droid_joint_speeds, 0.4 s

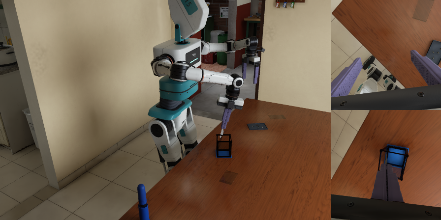R joints 105 43 -116 93 -77 86 -69, 450 -272 930, -18 -12 -98, 88 42 -22, 0. L joints 70 63 -56 112 87 -108 -81, 411 321 1000, 0 0 -100, 81 -59 0, 110. Torso joints 384. Base. Camera 956 -1672 1700, -48 78 -41, 86 51 -5

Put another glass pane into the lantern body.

[-0.06, -0.03, -0.01, -0.04, -0.01, -0.02, -0.02, 1.00, 0.00, 0.00, 0.00, 0.00, 0.00, 0.00, 0.00, 0.14, 0.000, 0.000, 0.000, 0.000]
